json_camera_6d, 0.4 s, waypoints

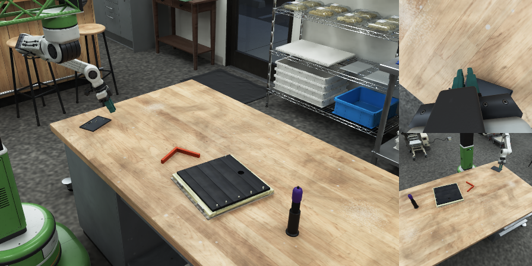R -469 -127 2288, 38 81 45, -1 49 -87, 11. Base. Camera 1077, -1 -87 -49
{"arm": {"position": [-0.469, -0.127, 2.288], "rotation": [0.926, -0.324, -0.191, -0.007, 0.492, -0.871], "gripper": 0.011}, "base": [0.000, 0.000, 0.000]}

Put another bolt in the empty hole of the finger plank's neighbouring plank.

{"arm": {"position": [-0.495, -0.119, 2.291], "rotation": [0.889, -0.362, -0.281, -0.072, 0.496, -0.865], "gripper": 0.011}, "base": [0.000, 0.000, 0.000]}
